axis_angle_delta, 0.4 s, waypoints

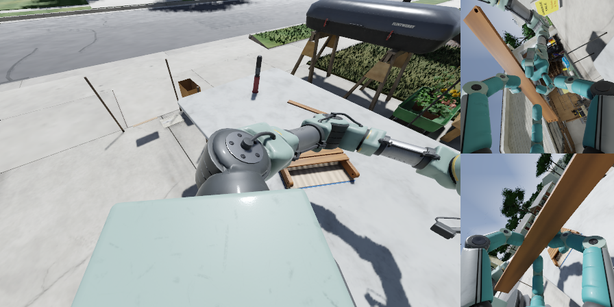R 486 -58 1083, 24 96 13, 4 13 -99, 38, tips 0 -30 133, 21 14 132, -21 14 132. L 494 -21 1060, -26 -97 -1, 0 1 -100, 60, tips 0 38 139, 33 -19 140, -32 -19 139. Base. Head 85 51. Camera 31 69 1344, 5 64 -77, 100 -9 0

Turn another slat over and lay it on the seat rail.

right position: 0.0 0.6 0.1; rotation: -0.95 -0.15 0.27 0.3; gripper: 2.3; thumb: 0.0 0.9 -0.4; index: 0.0 -0.6 -0.1; middle: 0.1 -0.7 -0.2
left position: 0.0 0.6 0.0; rotation: -0.97 0.10 0.24 0.2; gripper: 6.0; thumb: 0.0 0.0 0.0; index: 0.0 0.0 0.0; middle: 0.0 0.0 0.0
base: 1.7 3.9 10.9
